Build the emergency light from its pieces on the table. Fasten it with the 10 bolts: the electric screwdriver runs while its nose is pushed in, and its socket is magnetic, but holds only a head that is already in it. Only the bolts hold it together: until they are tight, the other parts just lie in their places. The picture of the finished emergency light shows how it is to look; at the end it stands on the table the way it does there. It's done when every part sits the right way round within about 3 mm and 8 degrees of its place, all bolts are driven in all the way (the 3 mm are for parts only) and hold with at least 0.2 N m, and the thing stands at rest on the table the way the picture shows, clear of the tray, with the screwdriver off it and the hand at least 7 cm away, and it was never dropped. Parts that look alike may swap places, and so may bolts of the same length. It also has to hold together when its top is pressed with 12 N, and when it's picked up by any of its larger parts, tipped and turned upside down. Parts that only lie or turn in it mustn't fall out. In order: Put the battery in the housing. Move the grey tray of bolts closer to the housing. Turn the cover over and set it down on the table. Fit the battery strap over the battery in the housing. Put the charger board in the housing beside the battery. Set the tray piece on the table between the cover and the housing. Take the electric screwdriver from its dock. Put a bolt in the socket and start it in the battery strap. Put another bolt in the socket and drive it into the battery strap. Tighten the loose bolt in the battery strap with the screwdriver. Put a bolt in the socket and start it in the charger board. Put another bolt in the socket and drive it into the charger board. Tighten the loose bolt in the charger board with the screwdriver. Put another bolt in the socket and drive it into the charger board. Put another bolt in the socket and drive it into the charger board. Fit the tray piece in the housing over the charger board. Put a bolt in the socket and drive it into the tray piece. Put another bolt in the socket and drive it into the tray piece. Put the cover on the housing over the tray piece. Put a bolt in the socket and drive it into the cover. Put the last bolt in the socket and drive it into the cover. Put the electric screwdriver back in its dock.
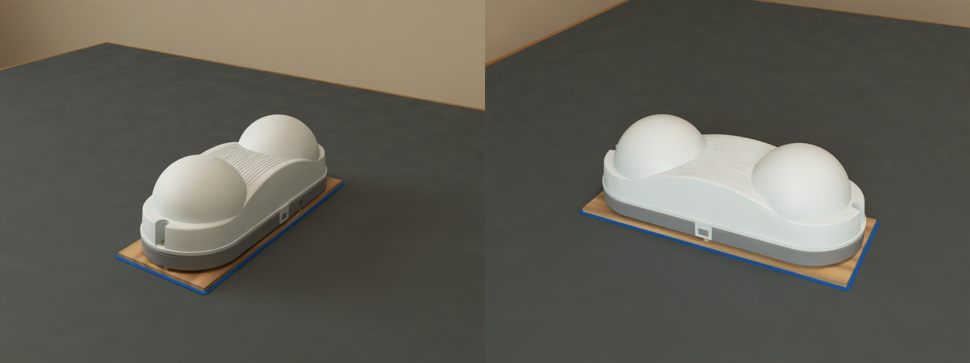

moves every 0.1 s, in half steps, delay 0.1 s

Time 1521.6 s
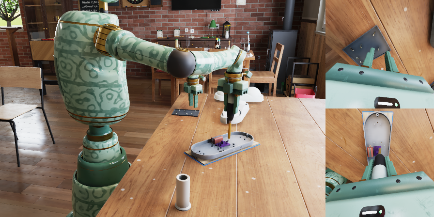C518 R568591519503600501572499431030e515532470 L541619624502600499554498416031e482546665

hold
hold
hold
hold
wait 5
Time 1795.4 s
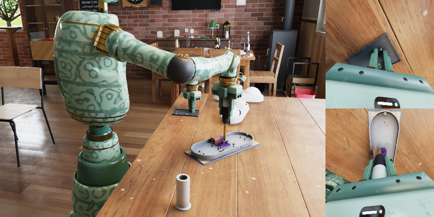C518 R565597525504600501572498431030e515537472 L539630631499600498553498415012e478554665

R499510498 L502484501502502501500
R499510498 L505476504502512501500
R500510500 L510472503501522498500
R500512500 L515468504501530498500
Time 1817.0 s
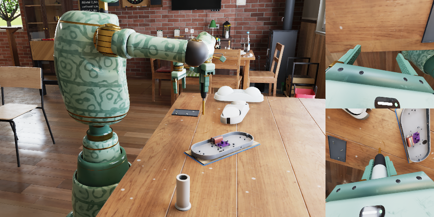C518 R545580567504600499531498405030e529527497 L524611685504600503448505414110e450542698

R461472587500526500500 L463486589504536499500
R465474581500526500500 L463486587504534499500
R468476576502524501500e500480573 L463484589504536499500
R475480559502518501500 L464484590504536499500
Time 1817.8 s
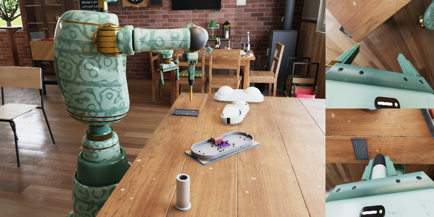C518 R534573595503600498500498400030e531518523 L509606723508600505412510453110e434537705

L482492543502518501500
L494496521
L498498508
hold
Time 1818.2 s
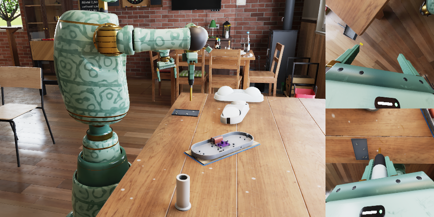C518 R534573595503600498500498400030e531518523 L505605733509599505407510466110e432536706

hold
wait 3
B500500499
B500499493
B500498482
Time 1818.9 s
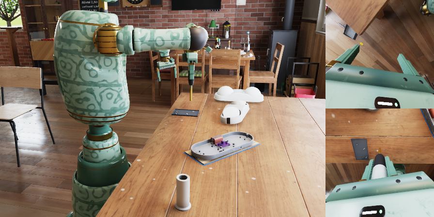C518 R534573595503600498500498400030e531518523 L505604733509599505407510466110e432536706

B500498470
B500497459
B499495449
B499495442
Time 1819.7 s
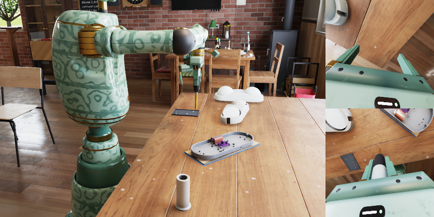C518 R537573559502600497472498404030e514518491 L547605700510599502401510493110e470536693

B499493421
B499493421
B499494425
B500494430
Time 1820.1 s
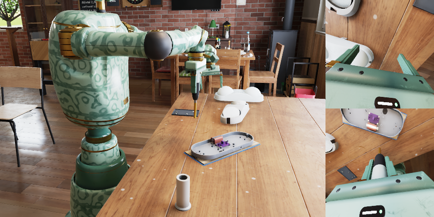C518 R532573529501600497451498413030e494518468 L575605663510599500402510516110e498536675

B500494437
B499495443
B499496454
B500497463
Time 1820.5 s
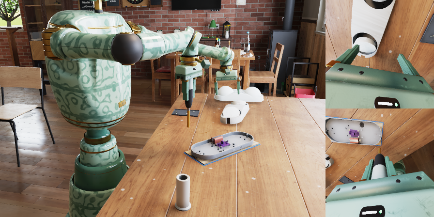C518 R523573505501600497435498424030e474518453 L590604629510599498407510535110e517536656

B500498475
B500499486
hold
hold
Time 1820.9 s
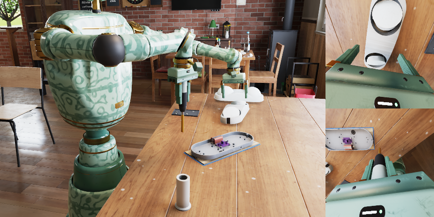C518 R518573496500600497429498430030e464518448 L595604614510599497410510542110e524536646

hold
hold
hold
hold
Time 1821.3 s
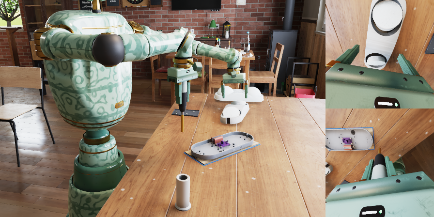C518 R518573496500600497429498430030e464518448 L595604614510599497410510542110e524536646

hold
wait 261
L498504499
L498512499
L501526498
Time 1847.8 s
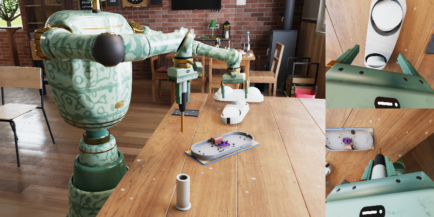C518 R518573496500600497429498430030e464518448 L595605614510599497410510542110e524536646

L502540499
L503546497
L501546496501502498500
L501540496
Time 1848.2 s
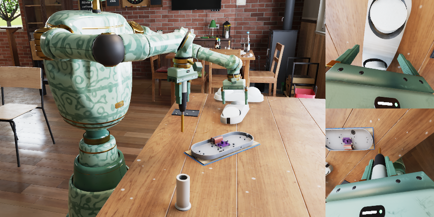C518 R518573496500600497429498430030e464518448 L596614613510599497410510542110e525540643

L503530497
L502518499
L502508501
L499502502
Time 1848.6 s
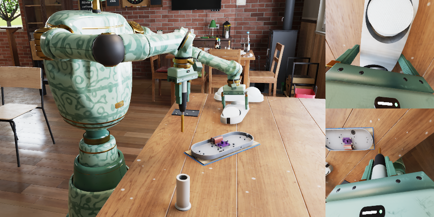C518 R518573496500600497429498430030e464518448 L596620613511599497410511543110e526544640

hold
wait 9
L500500500
hold
hold
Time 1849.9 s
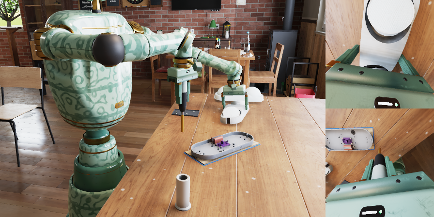C518 R518573496500600497429498430030e464518448 L596621613511599497410511543110e526544640

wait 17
L498498499500500500460
L498498499500500500460
L500498500498500499490
L500498500498500499490
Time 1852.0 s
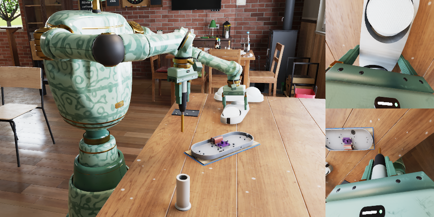C518 R518573496500600497429498430030e464518448 L596620613510599497410511543103e526544640

L500498500500500500490
hold
hold
hold
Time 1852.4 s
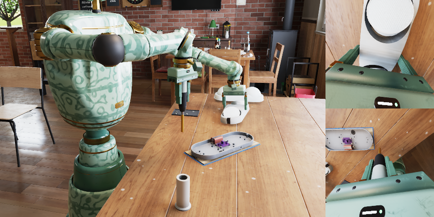C518 R518573496500600497429498430030e464518448 L596620613510599497410510543103e526544640

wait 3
L500490500
L499480502
L498470501
L498462501
L498470499
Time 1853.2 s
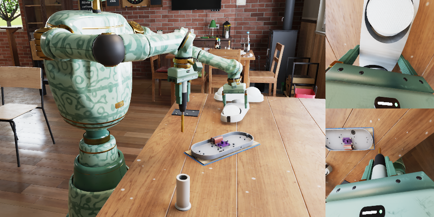C518 R518573496500600497429498430030e464518448 L596617613510599497410511543103e526542641

hold
hold
hold
hold
hold
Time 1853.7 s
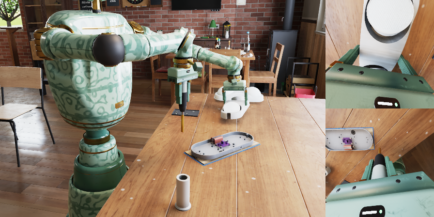C518 R518573496500600497429498430030e464518448 L596614613510599497410511543103e525541642

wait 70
L497492495
L494486486500502500500
L489476474500504500500
L485466458500508500500
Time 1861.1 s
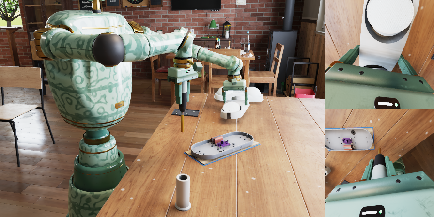C518 R518573496500600497429498430030e464518448 L596613612510599497410510543103e525541642

L480464445502510501500
L475470433501510502500
L471480425501512502500
L472488422499512502500
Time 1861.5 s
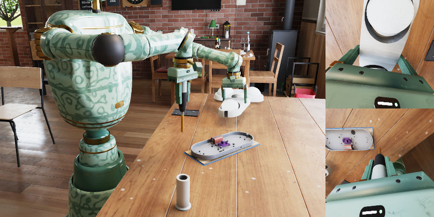C518 R518573496500600497429498430030e464518448 L592607600510600498413509549103e526539642

L472494423499512502500e514500471
L470496423501512502500
L472496423501512502500
L472496423501512502500
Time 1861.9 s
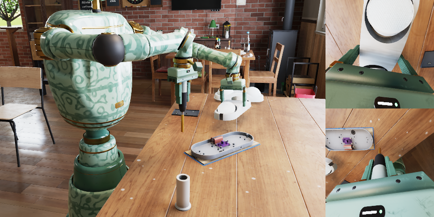C518 R518573496500600497429498430030e464518448 L586606584508600498418508556103e529539636

L472494423499512502500
L469496425501512502500
L467498424501512502500
L468498422501514502500
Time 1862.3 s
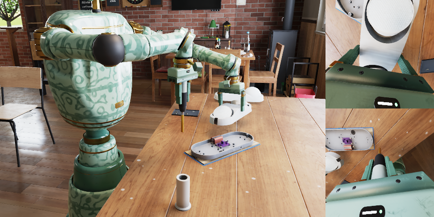C518 R518573496500600497429498430030e464518448 L580606568506600498423505564103e532541626

L470496421499514502500
L472496422500512500500
L472496422502512501500
L470496423501512502500
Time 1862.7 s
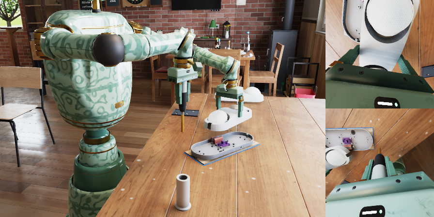C518 R518573496500600497429498430030e464518448 L573606551504600499429504571103e534543615

L469496425501512502500
L472496428500512500500
L472496428500512500500
L472496428501512502500
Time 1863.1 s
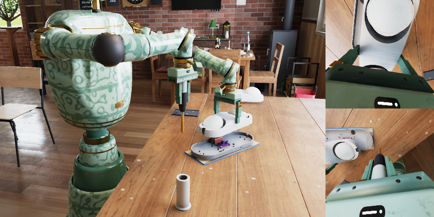C518 R518573496500600497429498430030e464518448 L567606532503600500437502578103e534544597

L475500433501510502500
L480506445500508500500
L486514463500506500500
L492522483
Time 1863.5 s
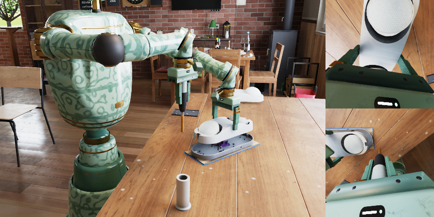C518 R518573496500600497429498430030e464518448 L562607520501600501442500582103e532544587

L497524495
L498518499
L498508499
hold
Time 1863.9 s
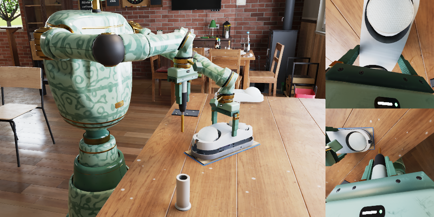C518 R518573496500600497429498430030e464518448 L561612518501600501443500582103e530546583

hold
hold
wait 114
L500498500501502498500
L500502500
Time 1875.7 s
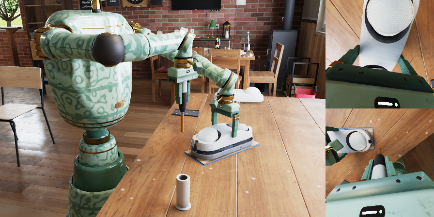C518 R518573496500600497429498430030e464518448 L561612518501600501443500582103e530547583

L498504499
L498504499
L498502499
L498502499
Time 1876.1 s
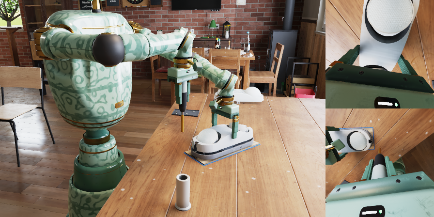C518 R518573496500600497429498430030e464518448 L561614517502600501444500583103e529547582

L500502500
L499504502
L498504501
L498504501
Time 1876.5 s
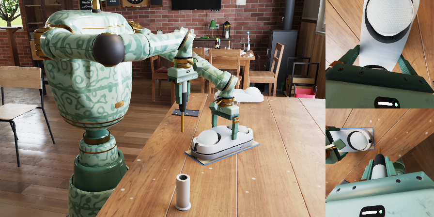C518 R518573496500600497429498430030e464518448 L561615517502600501444500583103e529548582

L500502500
L500502500
hold
L499498502
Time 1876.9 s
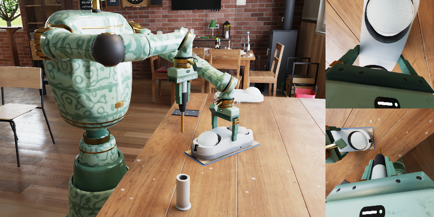C518 R518573496500600497429498430030e464518448 L561616517502600501444500583103e529548582

L499496504
hold
L498496501
L496496501
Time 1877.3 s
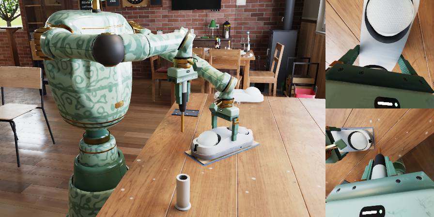C518 R518573496500600497429498430030e464518448 L561616518502600501444500583103e529548582

hold
L496498499
L497498497
L499498498
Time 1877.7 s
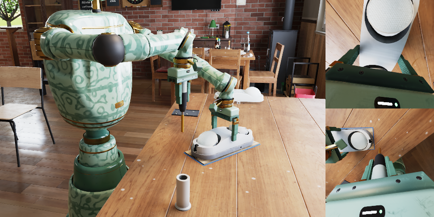C518 R518573496500600497429498430030e464518448 L561617517502600501444500583103e529549582

L500498500
L501496502
hold
L498498501
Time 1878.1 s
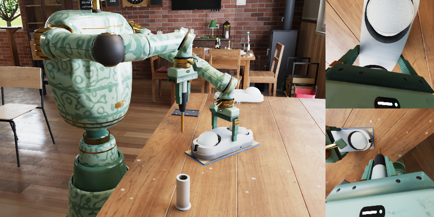C518 R518573496500600497429498430030e464518448 L562617517502600501444500583103e529549582

hold
L496500501
hold
L498502499
hold
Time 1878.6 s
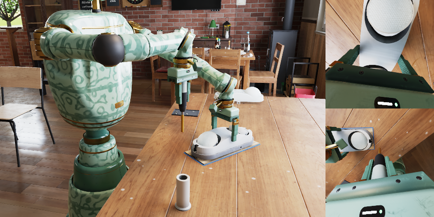C518 R518573496500600497429498430030e464518448 L561617517502600501444500583103e529549582

hold
hold
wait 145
L498502501500500500514
hold
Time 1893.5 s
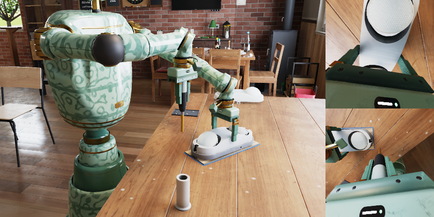C518 R518573496500600497429498430030e464518448 L561617517502600501444500583104e528549582

L499500502
L500496500
hold
L498494499
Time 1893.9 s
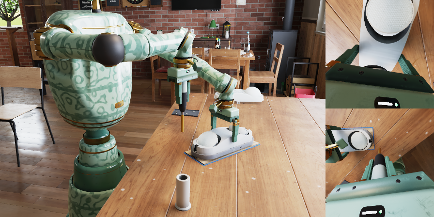C518 R518573496500600497429498430030e464518448 L561617518502600501444500583110e529549582

L498490501e509490507
L499478502
L501468502
L500452500
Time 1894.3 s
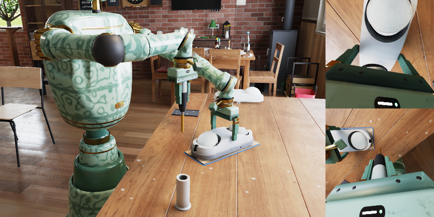C518 R518573496500600497429498430030e464518448 L561615518502600501444500583110e530547583

L498440499
L500440500
L498450501
L498468501
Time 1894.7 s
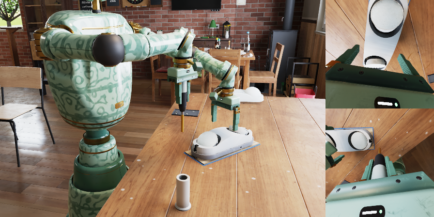C518 R518573496500600497429498430030e464518448 L561602517502600501444500583110e533541585

hold
hold
hold
hold
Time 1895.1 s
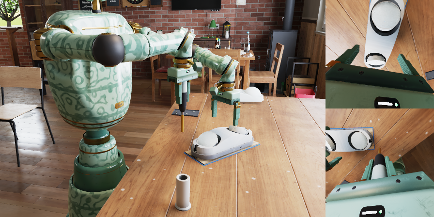C518 R518573496500600497429498430030e464518448 L561600518502600501444500583110e533540585

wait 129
R498496499500498500500 L499498504500502500500
R495496496501494496500 L496498507500508500500
R492496492500488494500 L492498514501514498500
R489496487499480489500 L487498523501522498500
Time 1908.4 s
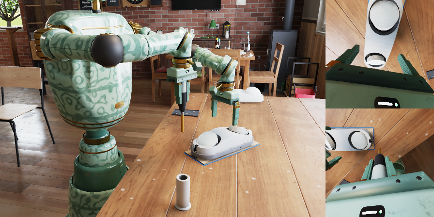C518 R517573495503600497432500426030e463519446 L561600519502600501449500586110e534540587

R488494484499474487500 L485498533500530500500
R484494483502470486500 L483498537500534500500
R483494481500470485500 L483498539500534500500
R483494481500470485500 L483498539500534500500
